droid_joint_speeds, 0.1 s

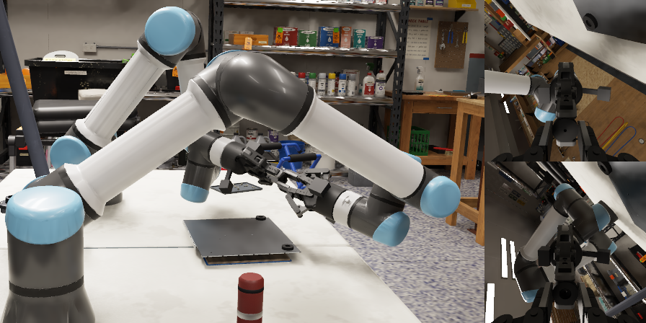R joints 8 55 64 11 34 -60, 545 -18 161, -63 76 17, -62 -36 -70, 26. L joints 15 38 132 248 55 38, 515 17 170, 63 -75 -17, 46 55 -70, 26. Camera 232 -1391 485, 14 97 -19, 99 -13 4

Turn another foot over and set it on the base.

[0.00, 0.00, 0.00, 0.00, 0.00, 0.00, 0.81, -0.01, 0.00, 0.01, 0.01, 0.00, 0.00, 0.52]
